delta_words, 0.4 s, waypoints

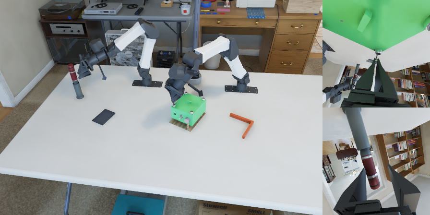R -524 812 1312, -89 30 -35, 34 -7 -94, 60. L 22 843 1070, -58 81 8, -15 -1 -99, 6. Camera 979, -3 64 77, 100 5 0

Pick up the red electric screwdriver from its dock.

R left 12 down 4 away 16 tipaway 3 cw 5 tipleft 4 L close 3
